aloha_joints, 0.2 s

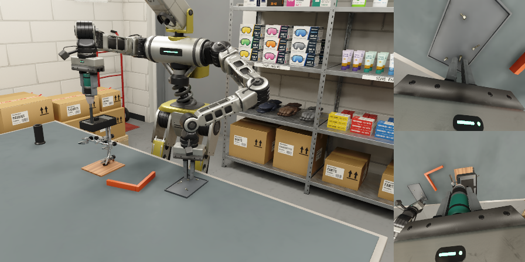R joints 99 7 -85 51 -87 100 -135, 560 -56 328, 1 -1 -100, 0 -100 1, 34. L joints 57 53 -85 95 -112 71 60, 418 274 20, 0 0 -100, 26 -96 0, 11. Torso joints 439. Base. Camera 1419 835 595, -83 -44 -33, -48 88 2
[0.998, 0.933, -1.482, 1.661, -1.954, 1.239, 1.046, 0.10, 1.730, 0.126, -1.478, 0.896, -1.526, 1.754, -2.359, 0.31, 0.439, 0.000, 0.000, 0.000]

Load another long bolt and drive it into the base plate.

[0.991, 0.928, -1.484, 1.652, -1.960, 1.230, 1.045, 0.10, 1.732, 0.126, -1.478, 0.898, -1.526, 1.755, -2.357, 0.00, 0.439, 0.000, 0.000, 0.000]
